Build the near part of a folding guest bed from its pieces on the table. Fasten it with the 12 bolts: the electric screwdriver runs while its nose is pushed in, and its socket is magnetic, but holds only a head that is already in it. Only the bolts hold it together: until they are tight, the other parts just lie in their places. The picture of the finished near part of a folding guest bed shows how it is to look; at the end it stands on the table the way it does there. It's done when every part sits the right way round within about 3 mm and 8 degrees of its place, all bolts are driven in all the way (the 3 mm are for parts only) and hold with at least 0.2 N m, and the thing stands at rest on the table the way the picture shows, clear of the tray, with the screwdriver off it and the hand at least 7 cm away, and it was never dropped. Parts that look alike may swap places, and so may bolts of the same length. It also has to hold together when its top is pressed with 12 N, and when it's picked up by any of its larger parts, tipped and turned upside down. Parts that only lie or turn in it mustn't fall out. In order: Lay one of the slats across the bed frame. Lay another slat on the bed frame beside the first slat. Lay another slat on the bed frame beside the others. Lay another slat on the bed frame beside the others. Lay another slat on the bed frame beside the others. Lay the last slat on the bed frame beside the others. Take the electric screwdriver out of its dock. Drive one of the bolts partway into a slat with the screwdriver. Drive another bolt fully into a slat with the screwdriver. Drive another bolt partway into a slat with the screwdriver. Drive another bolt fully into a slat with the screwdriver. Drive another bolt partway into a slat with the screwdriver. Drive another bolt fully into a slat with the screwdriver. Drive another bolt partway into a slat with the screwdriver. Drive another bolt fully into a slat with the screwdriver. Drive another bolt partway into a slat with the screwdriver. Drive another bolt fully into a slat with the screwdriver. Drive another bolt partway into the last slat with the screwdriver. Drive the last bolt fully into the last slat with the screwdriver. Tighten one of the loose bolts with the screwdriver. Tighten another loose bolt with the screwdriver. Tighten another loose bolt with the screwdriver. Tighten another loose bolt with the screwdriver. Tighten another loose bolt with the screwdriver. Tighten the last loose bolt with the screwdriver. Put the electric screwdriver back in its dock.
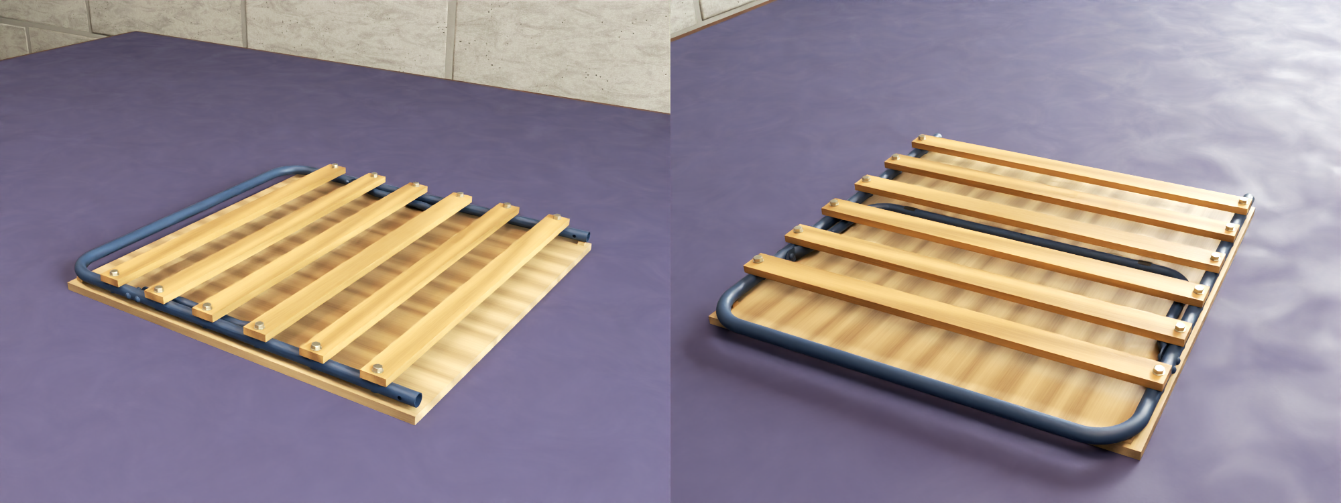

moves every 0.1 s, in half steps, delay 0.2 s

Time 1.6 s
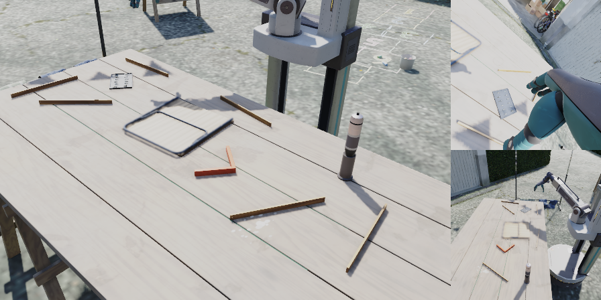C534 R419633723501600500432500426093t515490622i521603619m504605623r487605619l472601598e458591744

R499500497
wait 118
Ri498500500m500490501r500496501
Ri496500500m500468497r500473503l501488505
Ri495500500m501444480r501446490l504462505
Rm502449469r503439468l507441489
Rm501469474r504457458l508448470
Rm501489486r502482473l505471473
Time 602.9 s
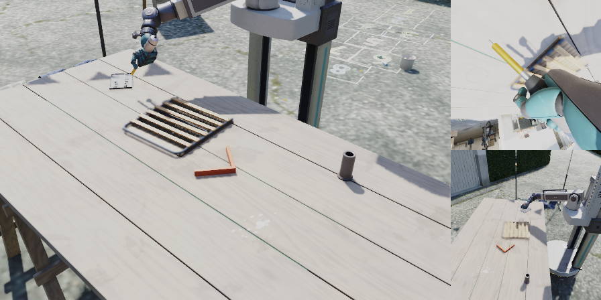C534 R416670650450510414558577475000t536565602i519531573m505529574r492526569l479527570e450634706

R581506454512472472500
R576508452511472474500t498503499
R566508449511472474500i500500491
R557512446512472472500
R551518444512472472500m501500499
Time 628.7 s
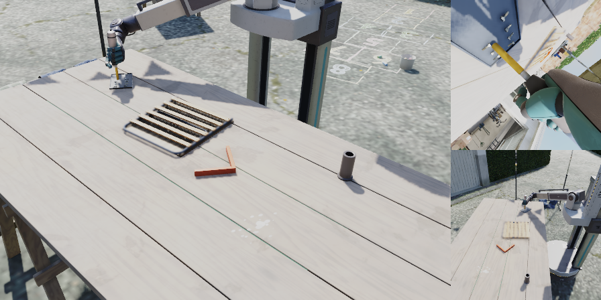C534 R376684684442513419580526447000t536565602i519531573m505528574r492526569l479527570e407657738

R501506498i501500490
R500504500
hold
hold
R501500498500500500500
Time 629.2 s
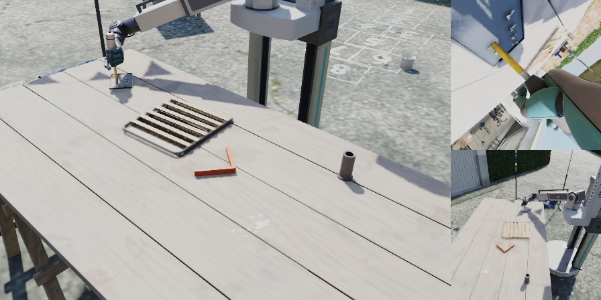C534 R376685683442514420580526447000t537565601i519531574m505529574r492526569l479527570e406659737

Rm501500499
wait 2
Rm500499499
hold
Ri500500490
hold
R497502501500504500500t498503499
R492502510500514500500m499500498
R488500517500526500500
R484500522500532500500
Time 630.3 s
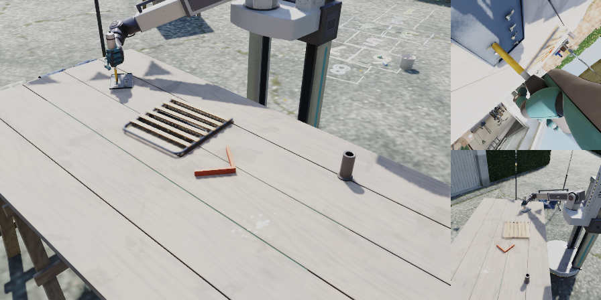C534 R375685683441513421579526445000t537565602i519531573m506529574r492526569l479527570e407659737

R483500526502536501500t497504498
R483500530502536501500r499503483
R485500531499536502500
R483500530499536502500
R483500530502536501500m501500499
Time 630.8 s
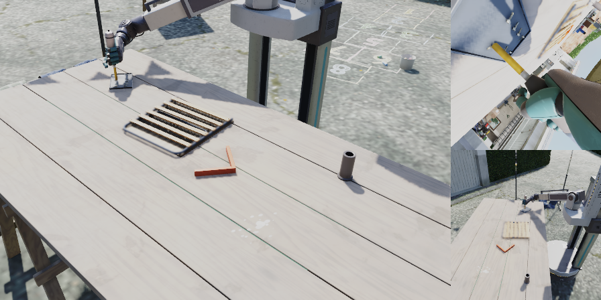C534 R371685691420514441560526424000t536565602i519531573m505529574r491526569l479527570e416658739

R484500533502536501500
R486500533501536503500i501500490
R488500534501536503500
R489500532502534501500r500503482
R490500530500532500500i502501490
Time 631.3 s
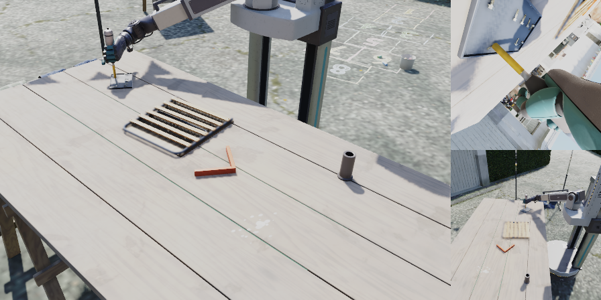C534 R366685701406513469533526409000t536565602i519531573m506529574r491526569l479527570e426657740

R490500528500530500500
R493500525502528501500
R494500523502526501500
R495500520502522501500i501500490r500503483
R495500513502518501500
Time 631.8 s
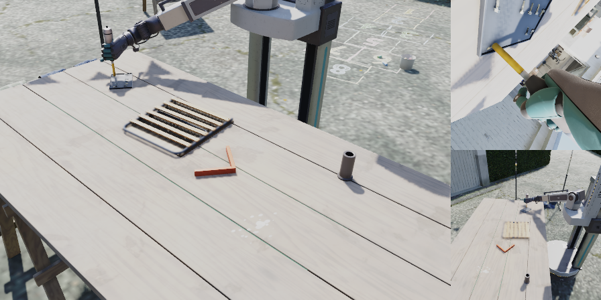C534 R363685710401514496508527404000t536565602i519532573m506529574r491526569l479527570e432657738

R494500504m499501499
hold
R502500501
R505500504t498503497m500500499
R502500501
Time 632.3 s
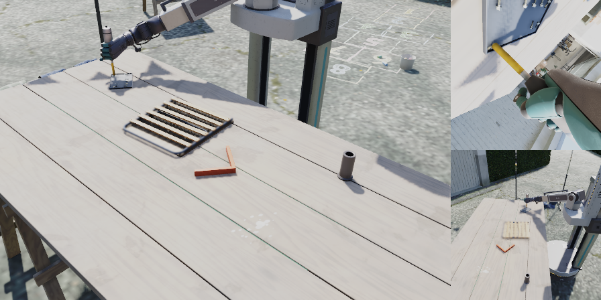C534 R363685713401514506498527404000t536565602i519532573m505529574r492526569l479527570e435657735

R497500497500500500500r501503482
hold
Rt499503499
hold
Rm501499499l503501477
Rt498503499
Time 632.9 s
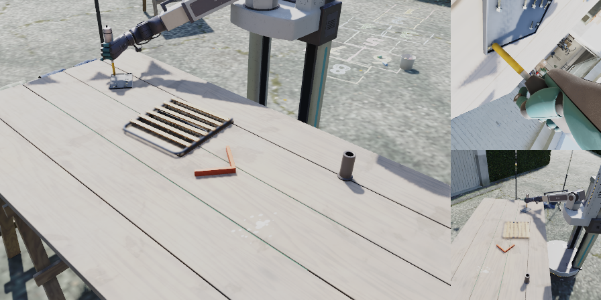C534 R363685713401513506498527404000t536566601i519532573m505529574r492526569l479527570e435657736

Rr500503483
hold
Rt498503499
hold
hold
Rr499503483
hold
Ri501500491m499500499
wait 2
R499494497502498501500t498503498
R500480494504496501500
R502470488508490501500m500501499
R505468479514482503500r500503483
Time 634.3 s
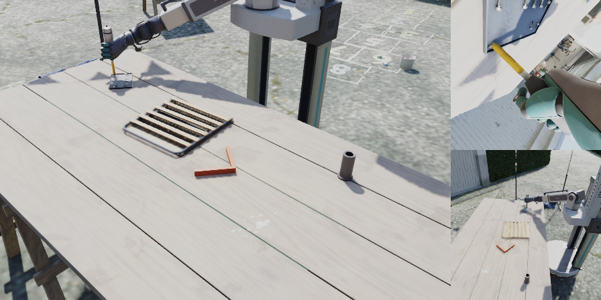C534 R363684713401513505499528404000t536565602i519532573m505529574r491526569l479527570e435656736

R505470472518476502500
R509472469523472502500m501500499
R510478470523470502500
R512482472523472502500
R512488472523472502500
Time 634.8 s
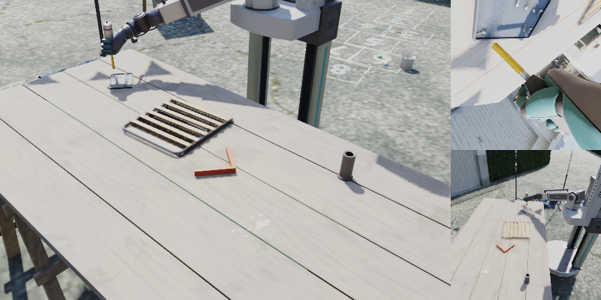C534 R365677706401510488515543411000t536565602i519532573m506529574r492526569l479527570e433648735

R514492473523470502500
R517498474523470502500
R517498476523472502500
R518500479525472502500
R518504479525472502500m500499499
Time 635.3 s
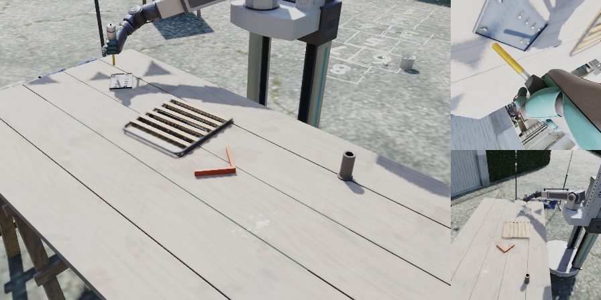C534 R369675698407512465534561428000t536565602i519532573m506529574r492526569l479527570e431642734

R520510479523472502500
R522512480523472502500
R523514483523470502500i501499491m499500499
R522516484525470500500
R524520487525472500500r501503483
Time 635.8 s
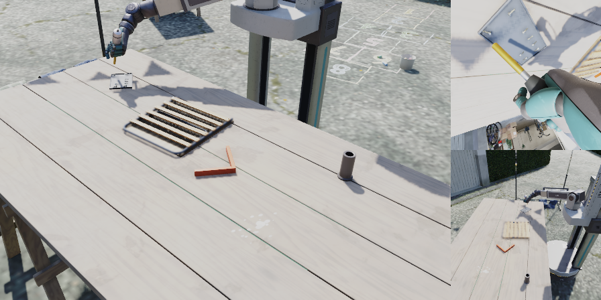C534 R375678693418518446547575453000t536565602i519532573m506529574r492526569l479527570e429639732

R524524487525472502500
R525528490523472502500
R526530492523472500500
R525532494525472500500
R527536496525472502500m501500499r500503483
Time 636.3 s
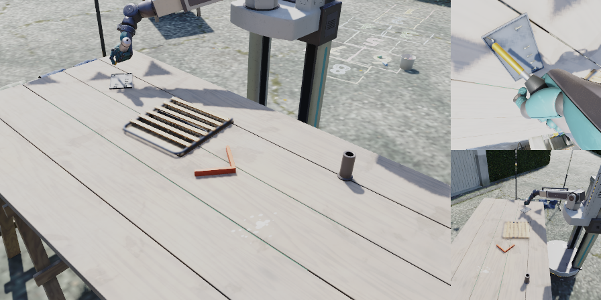C534 R382684689433528431552584483000t536565602i519531574m505529574r492526569l479527570e427638728

R526538498525472502500
R525542500525472502500
R523540502523476502500i500500491
R518536502519480500500
R515528501515484499500
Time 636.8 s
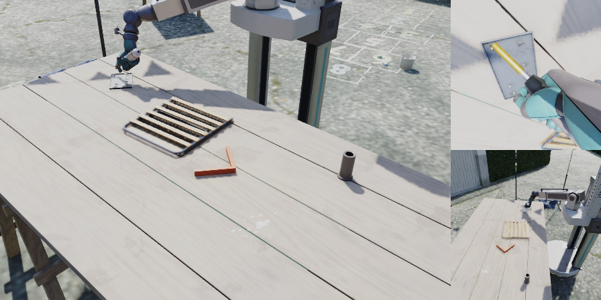C534 R390695689450541424549586515000t536565602i519531574m506529574r492526569l479527570e427642724

R510518501511490499500r499503483
R506510500509494499500i501500491
R504506499507496498500
R503504499l504502477
hold
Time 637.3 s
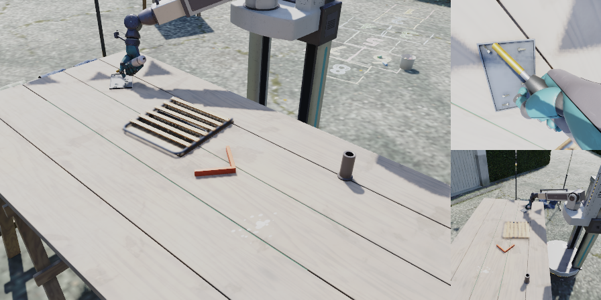C534 R393701689458549423546584528000t536565602i519531573m506529574r491526569l479527570e428645721

hold
hold
R498498499501498498500m499500498
Rt498504498l503501477
Rr500503483
hold
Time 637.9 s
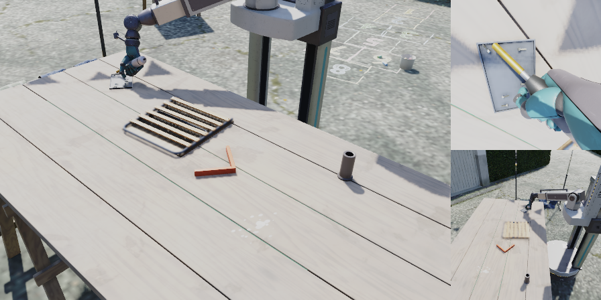C534 R393702689460549423546584529000t536565602i519531573m505529574r491526569l479527570e427645721

hold
hold
Rm501500499
hold
hold
hold
hold
Rl503501477
Rt497503499r501503483
hold
hold
hold
hold
Ri502501491
Rr500503482
Rt498504498
hold
Ri501500491m499500499
Rr499503483
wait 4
Rm501500499
hold
hold
Rt498504497
Rr500503483
hold
hold
hold
R503500497503492497500
R507502492506484494500t499503499
R508502490508482494500i500500491
R505502491508484496500
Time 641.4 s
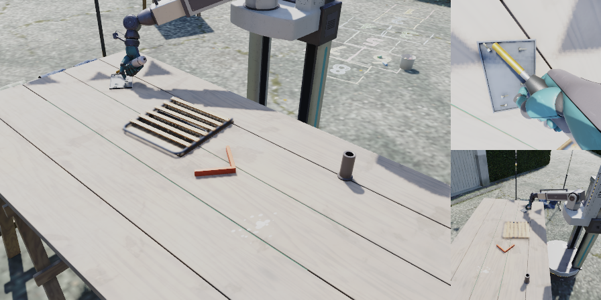C534 R394702689463550422546583532000t536566601i519532574m506529574r492526569l479527570e427645721

R501504496505490498500t498503498
R497504501503496497500
R497504503
R497504501m499500499
R497502501
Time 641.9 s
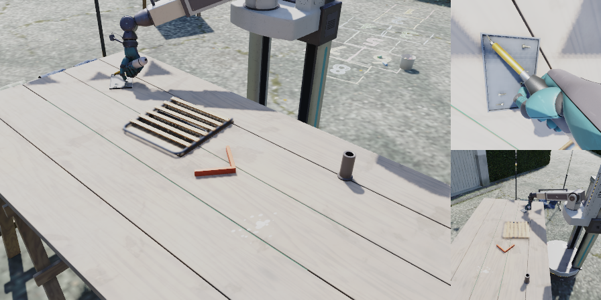C534 R395704688472554421544581540000t536566601i519532573m506529574r492526569l479527570e424645718

R496502501r501503482
R497502501i501499491l503502477
R498502499
R500502500t498502499
Rm501500499
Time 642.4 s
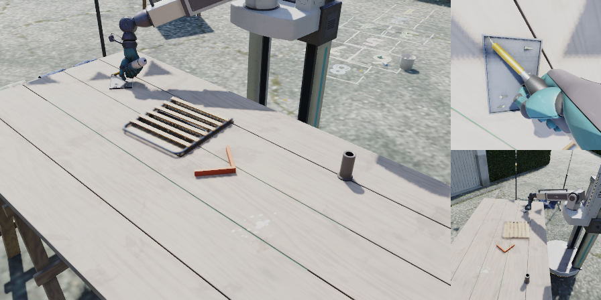C534 R394705688472554421544581540000t536566601i519531573m505529574r492526569l479527570e423646719

R497500501r500503483
R495498502i501500491
R495498502t498503499
R495498502
hold
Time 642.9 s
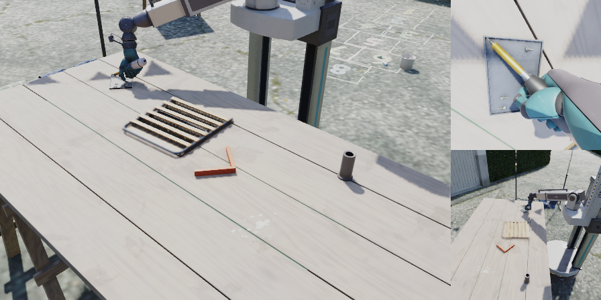C534 R394705689472554421544581540000t536565602i519531573m506529574r492526569l479527570e422647719

hold
Rr499503482
hold
hold
Rt498504498
hold
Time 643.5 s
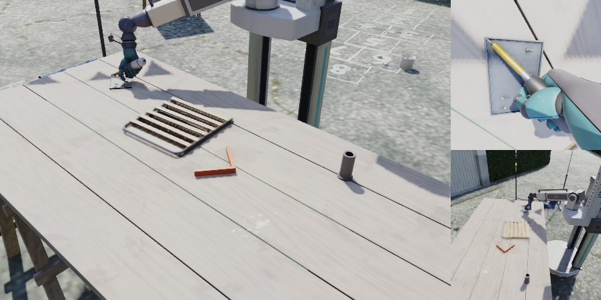C534 R393705689471554421544580540000t536565602i519531573m506529574r491526569l479527570e422647719

hold
R498498499497502501500
R496496499489506507500r500503483
R494492500482510509500
R492492499482512511500
R492492499482514511500m499500499
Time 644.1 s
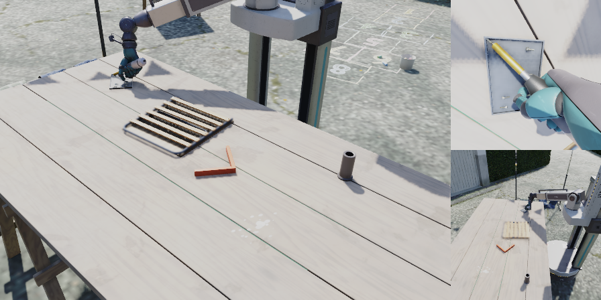C534 R393705688468551420543583536000t536565602i519531573m506529574r491526569l479527570e423647720

R492492499479514512500
R493490502479514512500
R493492502482512511500
R493492502482512511500
R493490502481514512500m501500499r501503483
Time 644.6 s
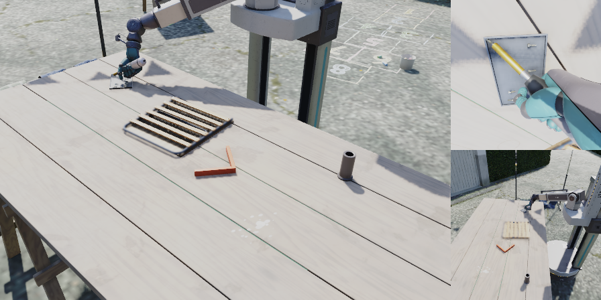C534 R391702688454532417537592515000t536565602i519531573m505529574r491526569l479527570e430650725

R495492502479512512500
R495492502479512512500
R493492502482512511500i501501491
R495492502482512511500
R495492502481512512500
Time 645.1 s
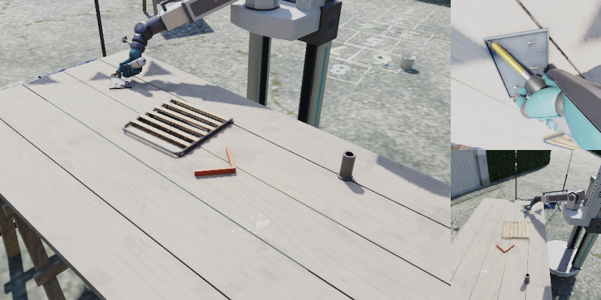C534 R389699689441512420527596494000t536565602i519531573m506529574r492526569l479527570e436655729

R495492502479512512500r500503483
R495492502480512510500
R495492502482512511500
R495492502482512511500
R496492505480514510500r499503483
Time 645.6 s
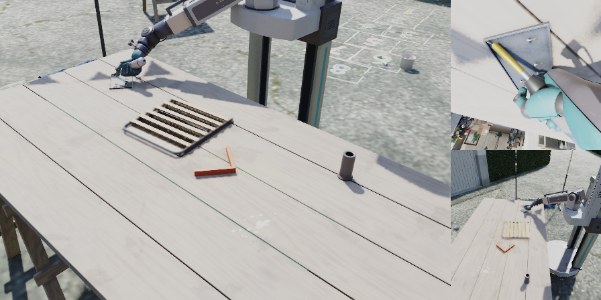C534 R387696690432491427515596475000t536565602i519532573m506529574r492526569l479527570e442661732

R498494506480512510500t497504498i501500491
R498494506481512512500
R498494506482514511500
R498494506480514510500l503501477
R498494506480512510500
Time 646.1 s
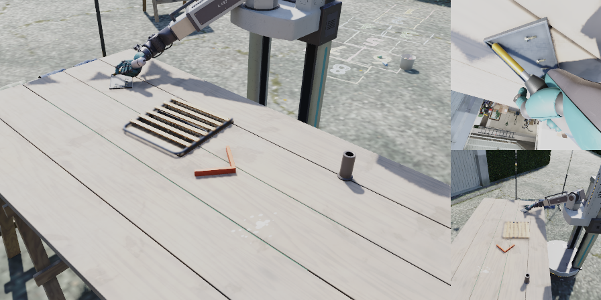C534 R386693691426471439500591458000t536565602i519532573m506529574r491526569l479527570e447667732

R498494506482512511500
R498494506482514511500r500503483
R498494506480514510500m499500500
R498496506482510509500
R499496504
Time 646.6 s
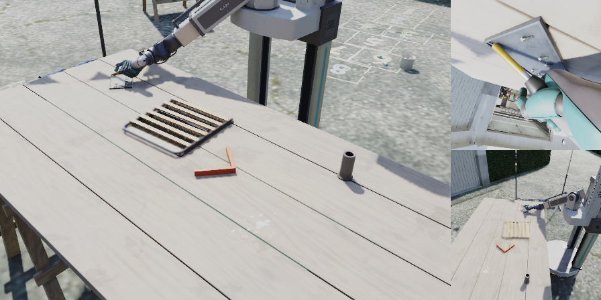C534 R386690694424454455484581443000t536565602i519532574m506529574r491526569l479527570e451675730

R496498501501500498500
R494498498506496494500m500500499
R495500496511494493500t498503498r501503483
R497500497513490492500m501500499
R497500497513490492500
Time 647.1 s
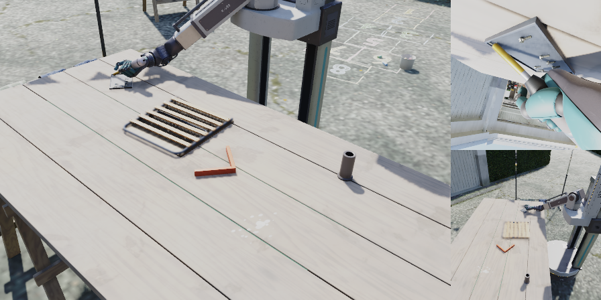C534 R386689695423449461480577439000t536565602i519532573m505529574r491526569l479527570e452677730

R497500497509494493500
R497500497506496496500
hold
R501496498
R503492497
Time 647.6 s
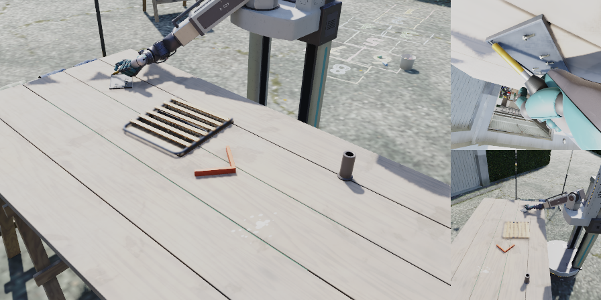C534 R385690694423456453486582444000t536565601i519532573m506529574r492526569l479527570e450673731

R504488495i501499491r500503483
R504486495m500499498
R504486495t499503498
R501492496
Rm500500499r499503483l504502477
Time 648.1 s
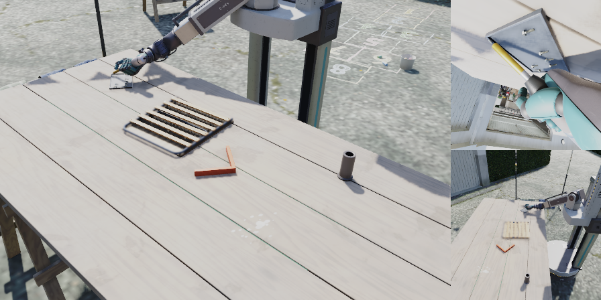C534 R386688693424456453487582445000t536565602i519531573m506529574r492526569l479527570e451671731

hold
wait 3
Rl503501477
Rt498503499
hold
hold
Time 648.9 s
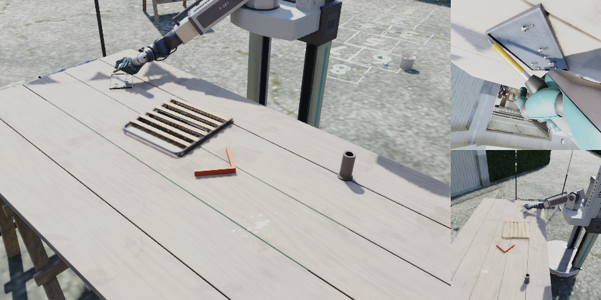C534 R387687693424456453487582445000t537565602i519531573m506528574r491526569l479527570e451670731

Ri501500492r500503483
Rm500501499
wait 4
Rl503501477
hold
hold
Rm499500499
hold
Rm500499499
hold
Rr501503483
hold
hold
hold
Rt497503498m500500499
Rr500503483
hold
hold
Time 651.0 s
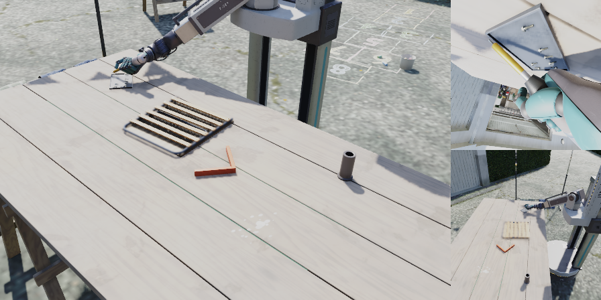C534 R387687693424456453487582445000t536565601i519531574m505529574r492526569l479527570e451670731

Rt498503499
hold
Rr499503483
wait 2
R501498496501500496500m500501499
R510492489502498494500
R521484476505494493500
R537476455506488487500
R547468438508482484500
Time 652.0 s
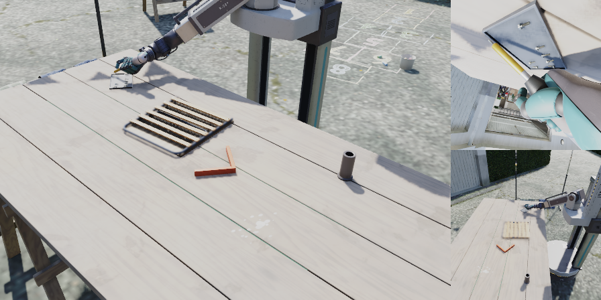C534 R388686691424458451489583445000t536565602i519531574m505529574r491526569l479527570e452669730

R544466422511478481500m501500499r500503483
R535468411512476479500i500501492
R529470404512474479500
R529472404512474479500
R533474405512474479500m500499499
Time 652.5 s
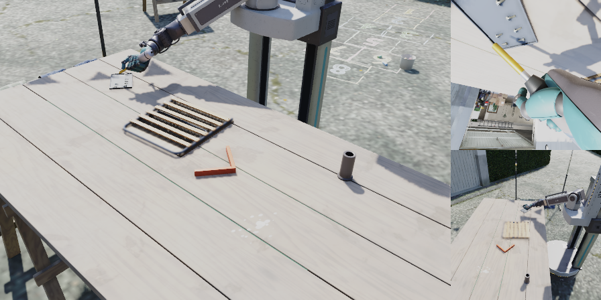C534 R399679672428473436510587452000t536565602i519532574m506529574r492526569l479527570e456656721

R539476406511476481500
R547480408511476481500
R552482410511476481500
R557484416511478481500i501500491m499500498
R562486420510478482500
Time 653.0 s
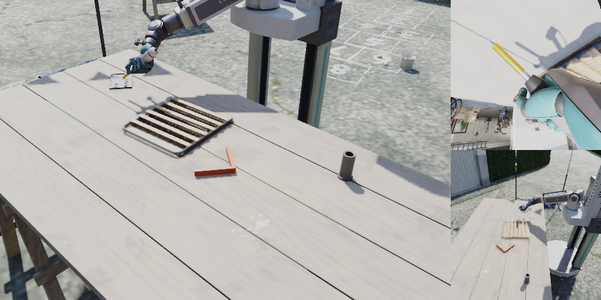C534 R410674648440491420534587465000t536565602i519532574m506529574r492526569l479527570e455644705

R567488422510478482500
R568488424510478482500r501503483
R574490428510480482500
R578490434510480482500
R583492438510478482500i502500492
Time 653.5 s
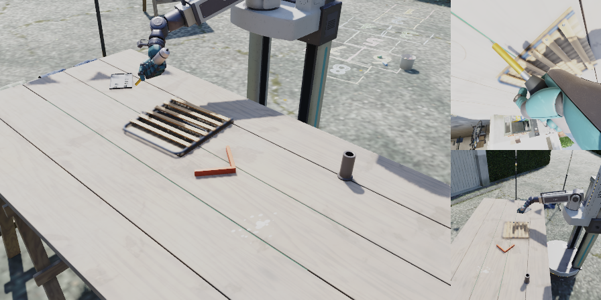C534 R427672627456506411551584480000t536565602i519532573m505529574r492526569l479527570e458637689

R583492442508478482500m501500499
R587494445508480482500
R590496448510480484500t499504498
R592498454510478484500r500503482
R592500460508478482500
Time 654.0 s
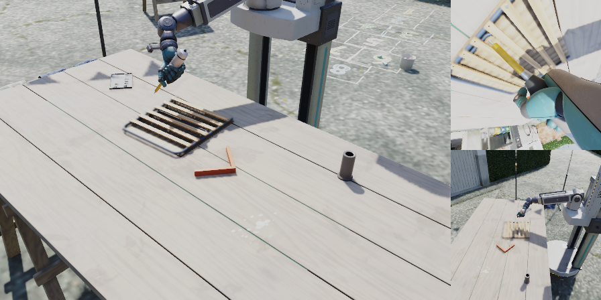C534 R450671611473519406565576496000t536565602i519532574m506529574r492526569l479527570e466632675

R593500464508480482500
R595500465510480482500t498503498i500500492
R592502460511478481500r499503483l504502477
R588506452511476481500m499500499
R582508441511476481500
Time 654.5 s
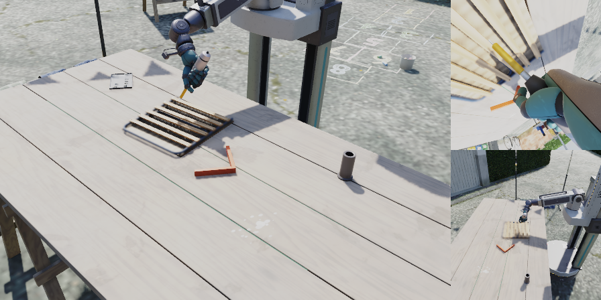C534 R476671601493529404574566514000t537566601i519532574m506529574r492526569l479527570e477630664

R574508432511476481500
R571510429512476479500l503501477
R568516431511476481500
R557520439510480482500
R544522452507484486500
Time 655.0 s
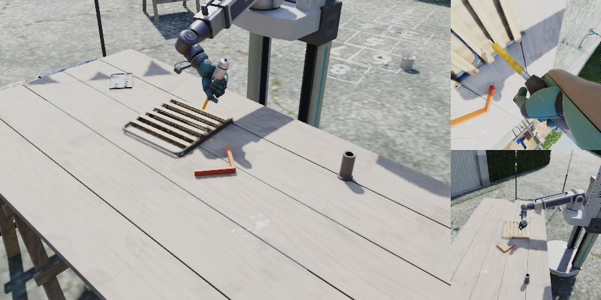C534 R498674585517537409579551535000t537566601i519532574m505529574r491526569l479527570e482632644

R527524471503490491500
R511524487501494496500t498502499m501500500
R501518498
R497512501
Rt497503499r500503482
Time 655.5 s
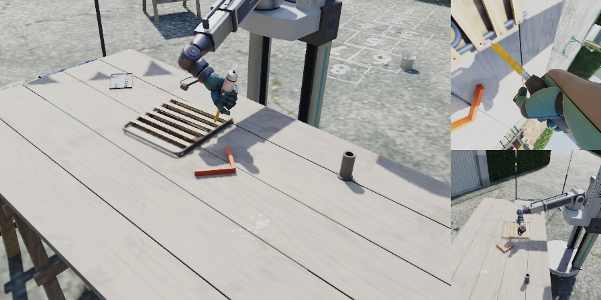C534 R507681576529538412578543545000t537565601i519532574m506529574r491526569l479527570e484640629

R498500499502500501500l503501477
Rm500500499
R497498501i501499492
R497498501502500501500
hold
R497498501
R497498501502500501500
